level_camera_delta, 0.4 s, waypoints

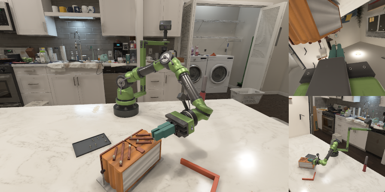R 40 266 386, -86 15 -49, 49 -5 -87, 6. Camera 417, 0 33 94, 100 0 0

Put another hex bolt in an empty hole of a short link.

R498500504500500500494
